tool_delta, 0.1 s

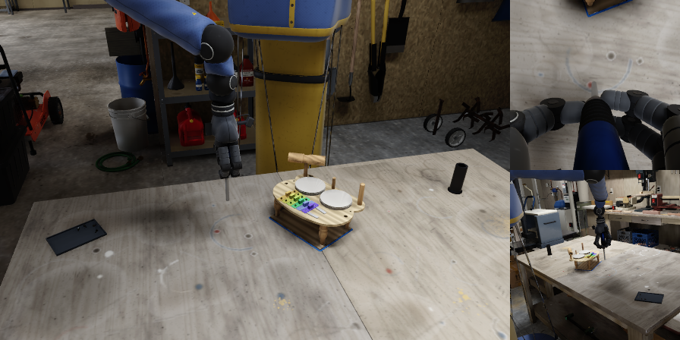R -82 588 1012, 1 100 -3, 32 -3 -95, 11, tips 0 -19 157, 15 15 159, -15 14 160. Base. Camera 793, 0 50 87, 100 0 0

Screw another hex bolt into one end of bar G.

R453483504500499505490t500515490i500485491m500493498 B500500500
